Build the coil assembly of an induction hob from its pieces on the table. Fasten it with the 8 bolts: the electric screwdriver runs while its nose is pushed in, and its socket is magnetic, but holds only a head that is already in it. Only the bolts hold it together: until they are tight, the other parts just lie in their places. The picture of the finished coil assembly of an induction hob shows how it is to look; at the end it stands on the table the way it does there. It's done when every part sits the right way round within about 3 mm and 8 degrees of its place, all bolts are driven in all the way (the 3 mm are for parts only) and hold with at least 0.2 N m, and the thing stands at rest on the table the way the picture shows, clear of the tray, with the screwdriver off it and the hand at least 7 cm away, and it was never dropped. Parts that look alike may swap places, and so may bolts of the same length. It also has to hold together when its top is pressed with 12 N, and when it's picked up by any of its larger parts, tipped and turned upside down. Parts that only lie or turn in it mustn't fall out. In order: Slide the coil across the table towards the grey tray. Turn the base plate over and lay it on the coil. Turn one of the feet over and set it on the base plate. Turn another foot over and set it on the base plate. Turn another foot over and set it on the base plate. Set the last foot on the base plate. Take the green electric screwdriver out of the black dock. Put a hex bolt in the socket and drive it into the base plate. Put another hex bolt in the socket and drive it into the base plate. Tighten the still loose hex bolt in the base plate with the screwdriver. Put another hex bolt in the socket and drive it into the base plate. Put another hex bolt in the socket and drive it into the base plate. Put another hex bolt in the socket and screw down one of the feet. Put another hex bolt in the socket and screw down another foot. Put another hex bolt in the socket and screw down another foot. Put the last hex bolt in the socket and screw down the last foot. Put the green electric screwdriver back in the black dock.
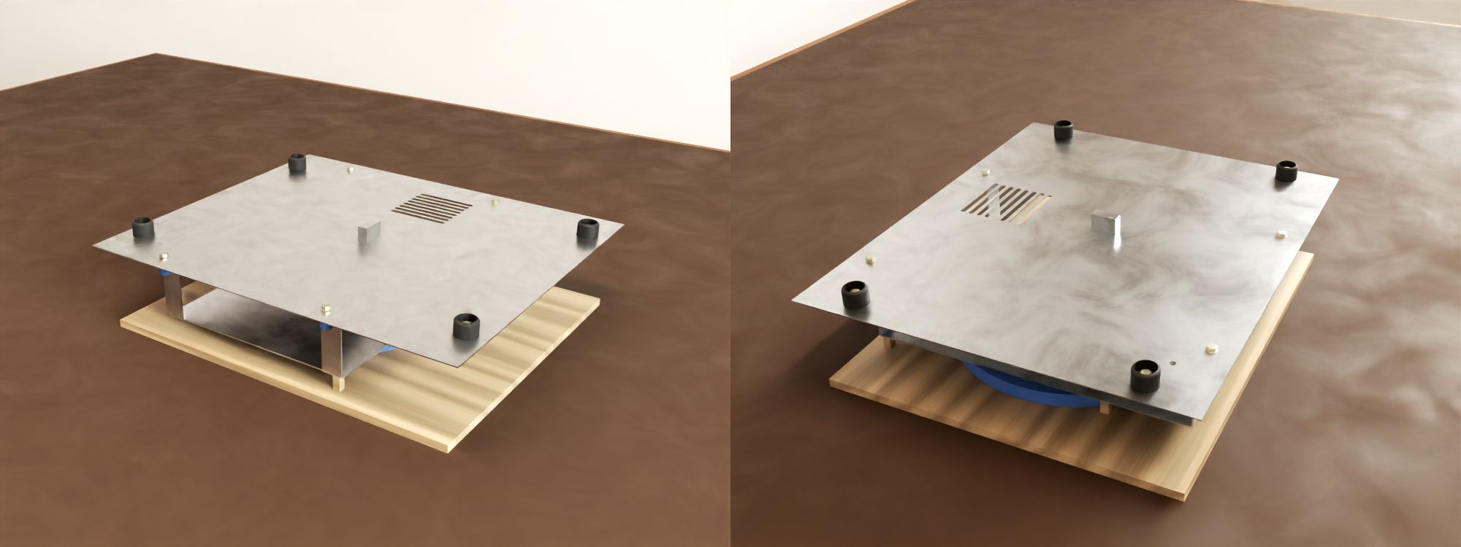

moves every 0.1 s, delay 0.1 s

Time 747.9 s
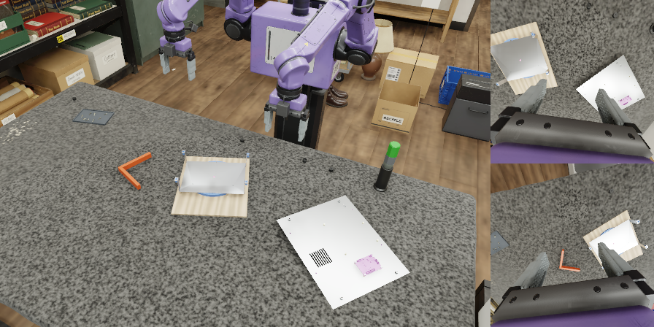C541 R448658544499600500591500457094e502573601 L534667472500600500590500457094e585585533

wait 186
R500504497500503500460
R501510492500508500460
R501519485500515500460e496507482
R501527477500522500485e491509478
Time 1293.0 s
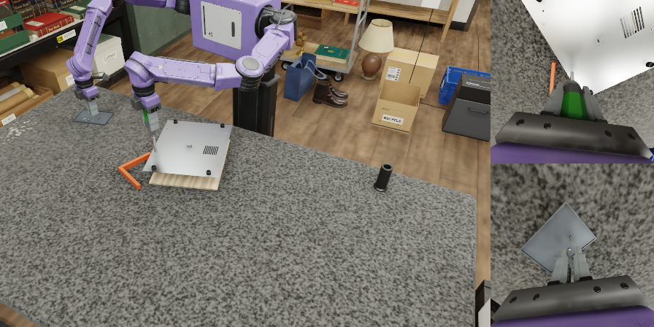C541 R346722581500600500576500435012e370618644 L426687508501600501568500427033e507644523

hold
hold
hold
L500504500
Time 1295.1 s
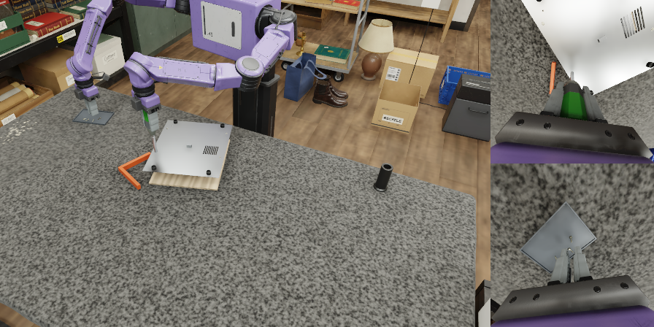C541 R346722581500600500576500435012e370618644 L426688508501600501568500427033e507644523

hold
hold
hold
hold
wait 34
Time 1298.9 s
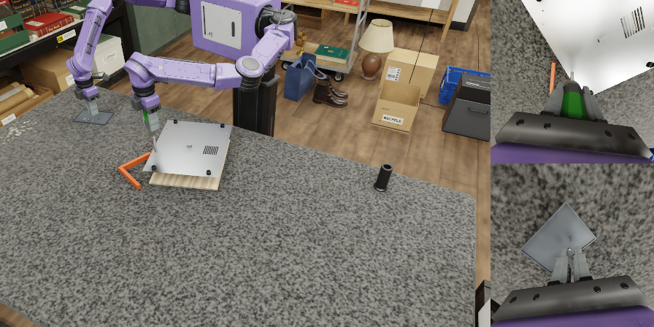C541 R346722581500600500576500435012e370618644 L426688508501600501568500427033e507644523

hold
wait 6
R500501501 L501502500
R503505504 L500498500e500503501
R506510508 L500493501
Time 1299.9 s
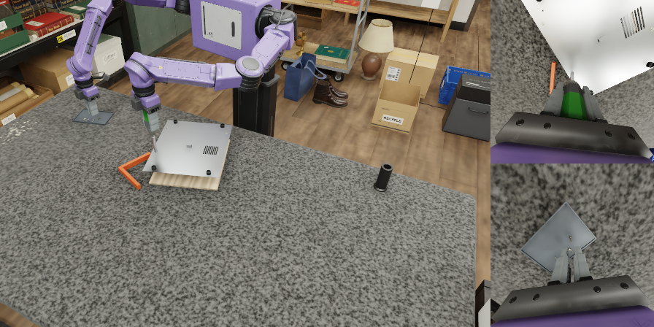C541 R346722581500600500576500435012e370618644 L426688508501600501568500427033e507644523

R509515510500501501500 L497488507
R509515510 L494482515
R508513508 L490479529
R504510506 L487482540e490492505
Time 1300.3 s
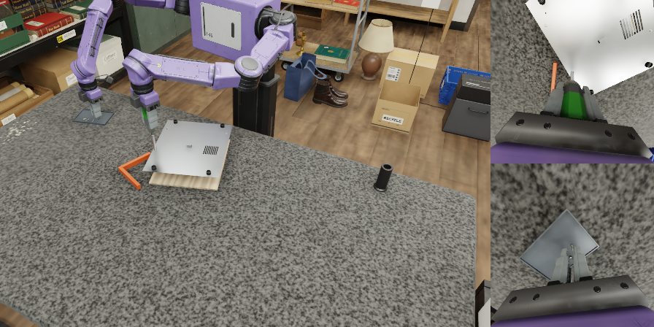C541 R348727583499600500575501434012e370619645 L425685510501600502568500427033e506643523

R502508502e498506501 L484485550
R500506500 L482485556
R500505500 L481484560e480489511
R499504501500500500496 L481483562
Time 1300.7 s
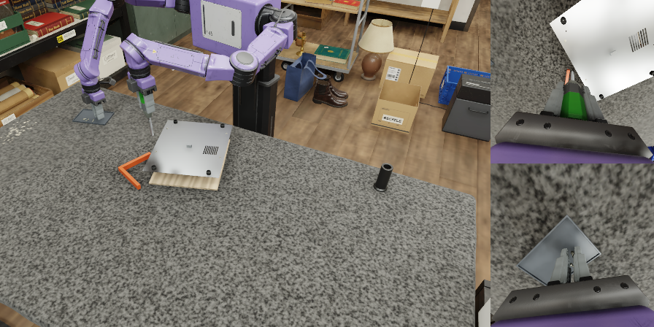C541 R349730584499600500575501434012e369621645 L420679526501600501568500427033e502640525

L481484563e475489516
R500500500500500500497e501498498 L480483562
L481485560
L482485556e475487522
